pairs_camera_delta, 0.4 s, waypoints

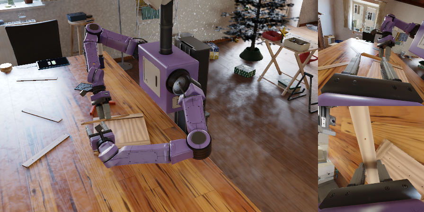R -260 56 1497, 24 97 -9, -74 24 63, 36. L -274 92 1335, -44 -47 77, 90 -23 37, 58. Base. Camera 987, 0 -86 -52

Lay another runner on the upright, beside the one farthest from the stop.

R: position x=+28 y=+24 z=+20 rotation rx=+20.4 ry=+17.0 rz=+8.7 grip=-10 | L: position x=+0 y=+0 z=+0 rotation rx=+0.0 ry=+0.1 rz=+0.0 | base forward=+0 left=+0 turn_left=+0.0
